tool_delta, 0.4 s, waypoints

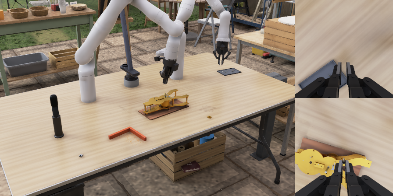R 99 718 1719, -16 98 13, 61 0 79, 5. L 508 772 2166, -6 96 -27, -98 -1 20, 10. Camera 876, 0 44 90, 100 1 0

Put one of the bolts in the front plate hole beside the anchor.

R501438504509491448495 L430459494504477483500
